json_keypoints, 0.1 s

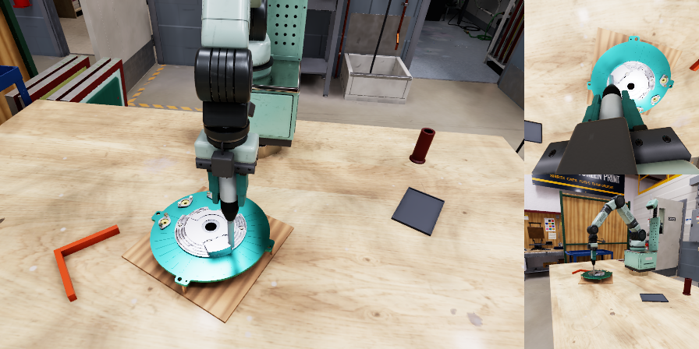R 480 14 195, 0 0 -100, -2 -100 0, 35. Camera 916 107 600, -78 -6 -62, -11 99 3
{"arm": {"points": [479.5, 14.1, 315.5, 480.1, 41.2, 195.4, 479.0, -13.5, 195.5]}}

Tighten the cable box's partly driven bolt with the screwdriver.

{"arm": {"points": [478.8, 14.0, 310.8, 477.9, 23.8, 190.8, 477.4, 3.8, 190.8]}}
